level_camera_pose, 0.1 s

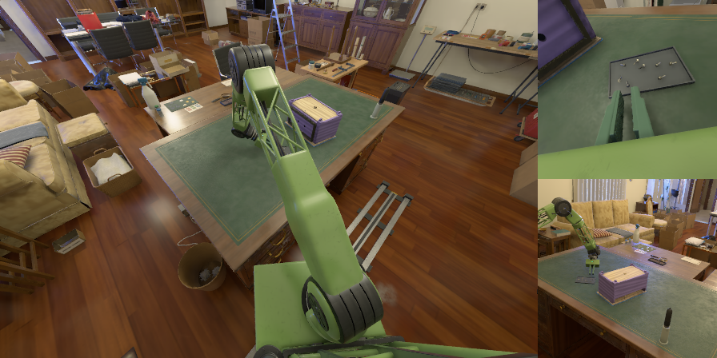R 50 710 847, 86 50 -9, -11 0 -99, 14. Base. Head -5 50. Camera 737, 0 77 64, 100 0 0
R513678462586550491489500401014 B500500500 E500500

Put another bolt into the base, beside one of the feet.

R516678461586550493492500400014
